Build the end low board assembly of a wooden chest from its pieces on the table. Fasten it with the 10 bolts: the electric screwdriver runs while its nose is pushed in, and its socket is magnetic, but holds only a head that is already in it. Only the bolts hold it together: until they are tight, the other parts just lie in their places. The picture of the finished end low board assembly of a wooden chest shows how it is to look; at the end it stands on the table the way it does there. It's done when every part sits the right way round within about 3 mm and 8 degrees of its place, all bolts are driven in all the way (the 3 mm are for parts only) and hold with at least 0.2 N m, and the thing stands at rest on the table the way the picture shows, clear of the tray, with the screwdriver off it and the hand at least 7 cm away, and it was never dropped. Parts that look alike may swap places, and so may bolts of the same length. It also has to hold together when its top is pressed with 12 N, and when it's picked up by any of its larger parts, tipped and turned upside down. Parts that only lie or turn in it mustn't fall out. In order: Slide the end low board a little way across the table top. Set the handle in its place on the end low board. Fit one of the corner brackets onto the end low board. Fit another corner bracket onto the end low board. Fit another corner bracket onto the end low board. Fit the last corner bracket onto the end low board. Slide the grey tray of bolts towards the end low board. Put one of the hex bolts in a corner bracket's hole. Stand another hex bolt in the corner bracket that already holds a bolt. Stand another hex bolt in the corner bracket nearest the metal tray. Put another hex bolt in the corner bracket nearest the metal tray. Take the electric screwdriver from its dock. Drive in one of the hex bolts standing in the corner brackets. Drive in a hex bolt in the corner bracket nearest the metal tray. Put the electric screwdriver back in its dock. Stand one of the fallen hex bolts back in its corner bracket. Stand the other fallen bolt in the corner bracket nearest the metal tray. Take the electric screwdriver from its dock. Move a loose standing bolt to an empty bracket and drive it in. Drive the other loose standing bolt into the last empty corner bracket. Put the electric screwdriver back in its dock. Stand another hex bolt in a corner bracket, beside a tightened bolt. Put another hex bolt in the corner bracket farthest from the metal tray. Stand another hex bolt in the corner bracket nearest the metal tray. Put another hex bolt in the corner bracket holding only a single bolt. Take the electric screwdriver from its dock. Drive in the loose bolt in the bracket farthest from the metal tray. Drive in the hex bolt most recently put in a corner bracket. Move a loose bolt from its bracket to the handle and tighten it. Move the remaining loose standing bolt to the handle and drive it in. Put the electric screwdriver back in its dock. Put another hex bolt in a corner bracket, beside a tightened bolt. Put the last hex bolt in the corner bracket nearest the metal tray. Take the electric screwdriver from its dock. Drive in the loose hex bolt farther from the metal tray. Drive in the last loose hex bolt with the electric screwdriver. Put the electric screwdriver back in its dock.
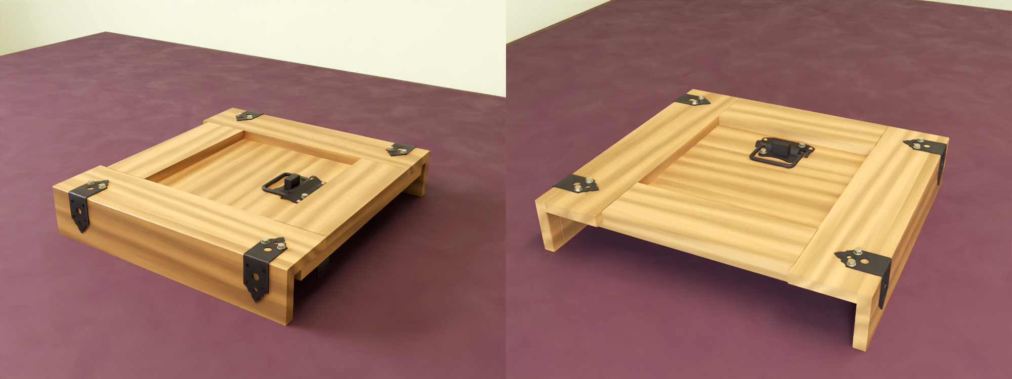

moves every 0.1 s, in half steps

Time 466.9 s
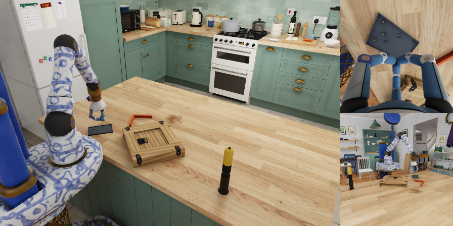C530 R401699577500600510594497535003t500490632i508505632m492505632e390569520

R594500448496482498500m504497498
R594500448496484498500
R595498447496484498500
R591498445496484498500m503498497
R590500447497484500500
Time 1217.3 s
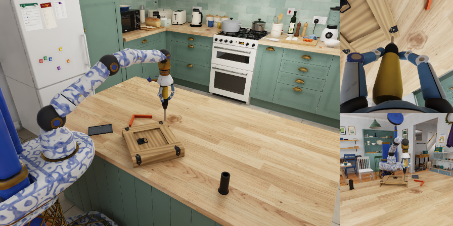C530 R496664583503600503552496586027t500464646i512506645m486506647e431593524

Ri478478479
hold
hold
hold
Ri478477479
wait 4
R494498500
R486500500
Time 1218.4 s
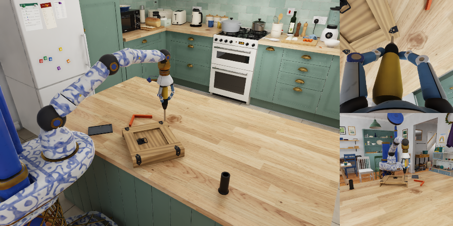C530 R496664583503600503552496586027t500464646i512505645m486506647e431592524

R482502501
R484502501i479477479
R489504500
R494504500m523474476
R497502500
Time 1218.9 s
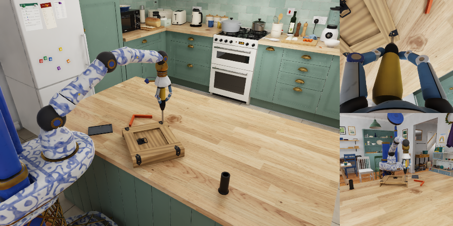C530 R493666584503600503552496586027t500464646i513505645m486506647e429589524

hold
Rm523474477
hold
hold
hold
hold
hold
hold
Ri479477480
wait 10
R500496497i480477480m524474476
hold
R499496499
hold
hold
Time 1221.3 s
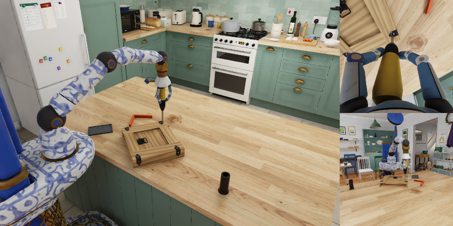C530 R493666583503600503552496586027t500463646i513505645m487506646e429589524

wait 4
R500498500
R500500500
R499500499
R499500499
R499500499
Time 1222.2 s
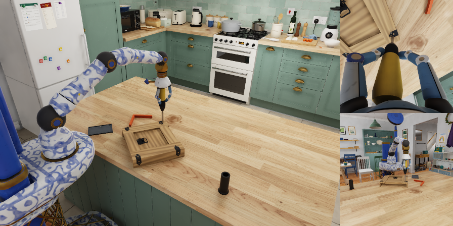C530 R493667583503600503552496586027t500463646i513505645m487506646e429589524

R500500500
R500496500
hold
hold
hold
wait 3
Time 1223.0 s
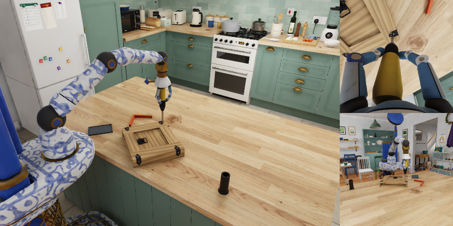C530 R493666584503600503552496586027t500463646i513505645m487506646e429589524

R497498500500488500500
R496498501500472500500
R494498503500464500500
R494500500500462500500
R494498497501462499500i480477481
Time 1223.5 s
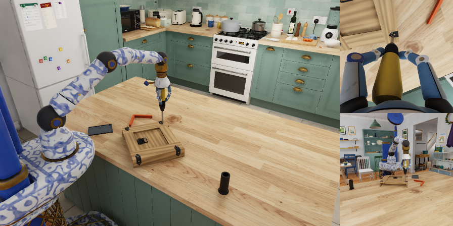C530 R490667584503600504526496596027t500463646i513505645m487506646e429589523

R494496497501462499500
R494496497500462500500
R497498497500462500500
R500498497500462500500
R499498499500462500500
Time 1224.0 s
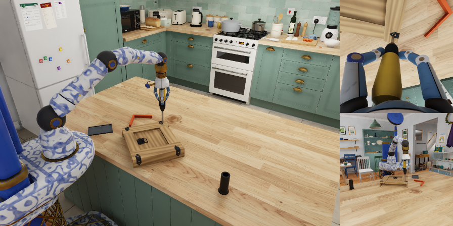C530 R488667584502600505491495599027t500463646i513505645m487506646e430587521

R497500500500462500500
R497500500500462500500
R497500500500462500500
R496500501500462500500
R494498500501462499500
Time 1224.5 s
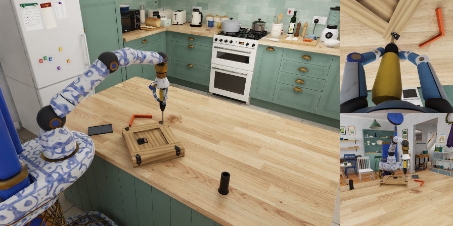C530 R486667583500600505456495590027t500463646i513505645m487506646e432588520

R493498498501462499500
R496498496501462499500
R497498494500462500500
R499498496500474500500
R499498499500488500500
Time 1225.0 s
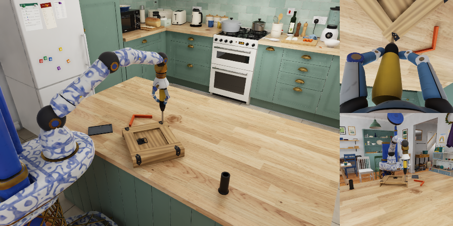C530 R484667582499600506432495574027t500463646i513505645m487506646e433587518

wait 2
Rm524474475
hold
R499496499
R497490500
R499486501499500499500
R499482501
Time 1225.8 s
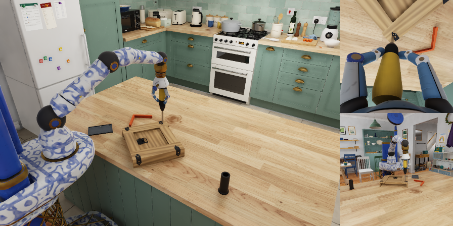C530 R484666582499600505431495573027t500463646i513505645m487506646e432587518

R499484501499502499500
R500484500
R501488501499508499500
R501492501499518499500
R504496502500528500500
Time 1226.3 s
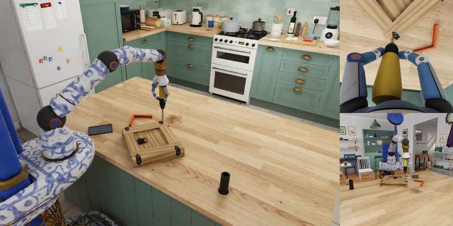C530 R484663582500600504437497577027t500463646i513505645m487506646e432587519

R506496500500540500500
R508496500499550499500
R511496503499558499500
R513496505500564500500
R514498503500568500500
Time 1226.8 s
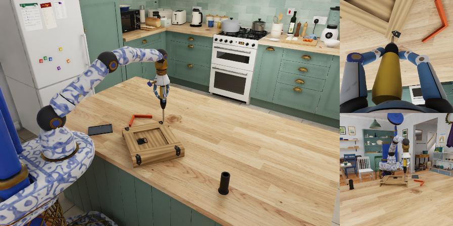C530 R488663584502600503473497596027t500463646i513505645m487506646e431588521

R513496502500566500500
R511496500499560499500
R511498500499552499500
R510498502501542499500
R506498500501534499500
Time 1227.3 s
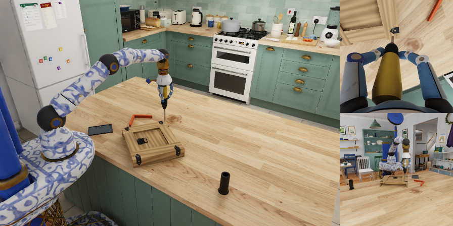C530 R494663585504600502531497595027t500463646i513505645m487506646e431592524

R504496499500526500500
R503496500500516500500
hold
hold
Ri480477481
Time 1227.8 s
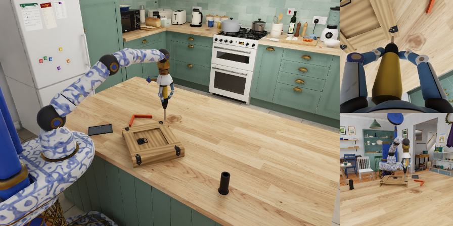C530 R495663585504600502544496590027t500463646i513505645m487506646e431592525

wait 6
Rm525474475
hold
hold
R497496497
R489496483500502500500
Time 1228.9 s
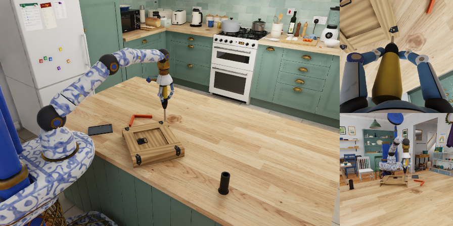C530 R495663584504600502543496590027t500463646i513505645m487506646e431592525

R479496460499504501500
R468496434499508501500
R460498417500508500500
R454496409500508500500
R449494408499510501500
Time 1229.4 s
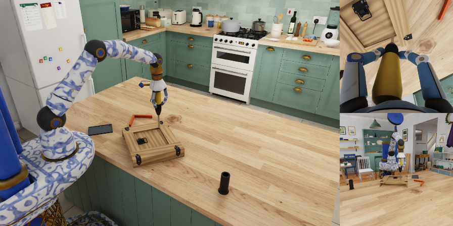C530 R486664564505600502550496587027t500463646i513505645m487506646e422573513

R452496408497510503500
R456498409497510503500i480478481
R458498411497510503500
R458496416499508501500
R465496434499506501500
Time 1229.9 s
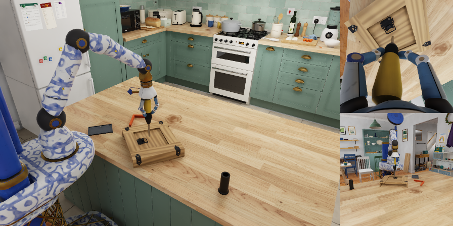C530 R474664541505600502557496582027t500464646i513505645m487506646e410560499

R475496450497506503500
R487496471
hold
R499496499
hold
hold
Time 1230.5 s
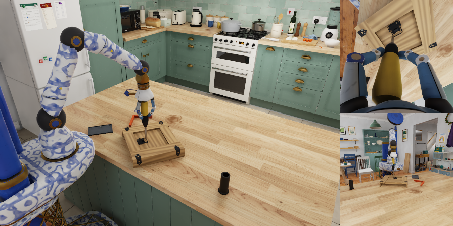C530 R472664536504600500558497581027t500464646i513505645m487506646e407557496

hold
hold
hold
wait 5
R496500501
R489506502
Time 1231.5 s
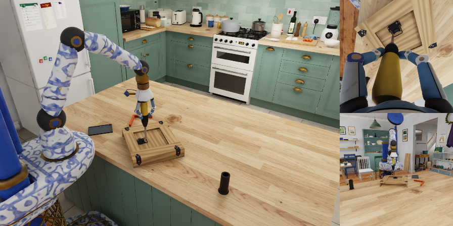C530 R471665536504600500558498581027t500464646i513505645m487506646e407557496

R484508504
R486508502
R491508503
R497508503
hold
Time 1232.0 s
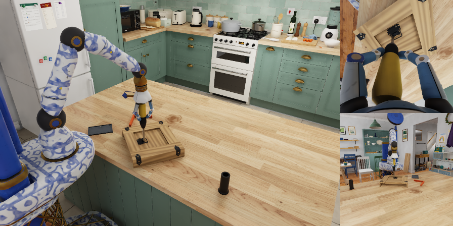C530 R469668537504600500558498581027t500464646i513505645m487506646e407557497

R499500499
hold
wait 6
R500498500
R500500500
R500500500
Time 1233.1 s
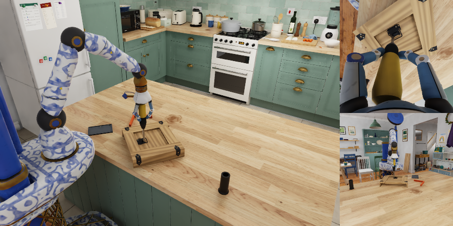C530 R469668537504600500558498581027t500464646i513505645m487506646e407557497

R501500499
R500502500
R500504500
hold
R500500500
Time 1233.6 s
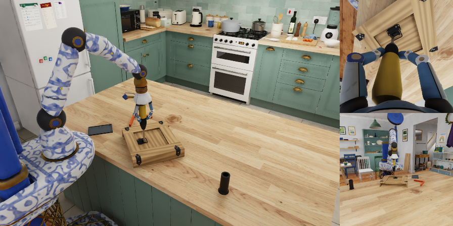C530 R469669537504600500558498581027t500464646i513505645m487506646e408558497

R500500500
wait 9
R499498499
R499500499
R499504499
R499506499
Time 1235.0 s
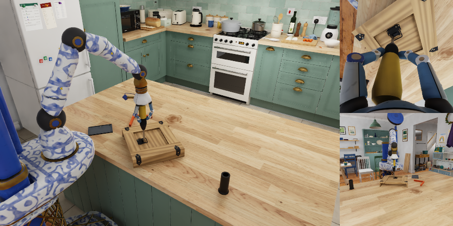C530 R469670537504600500558497581027t500464646i513505645m487506646e408558497

hold
hold
hold
R499504499
hold
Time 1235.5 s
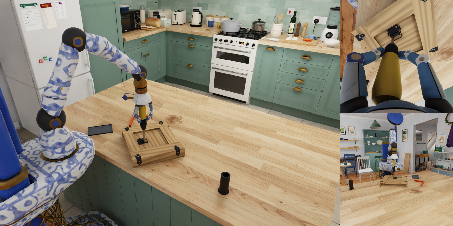C530 R469670537504600500558497581027t500464646i513505645m487506646e408558497

hold
R501504499
R503504500500500500500
R501504501
hold
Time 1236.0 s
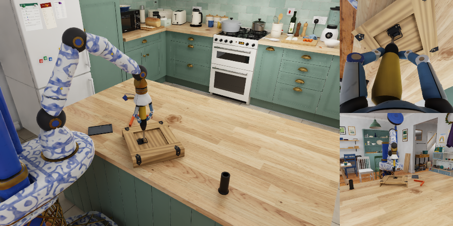C530 R469670537504600501558497581027t500464646i513504645m487506646e408558497

R500504503
R499504501
hold
R497502500
hold
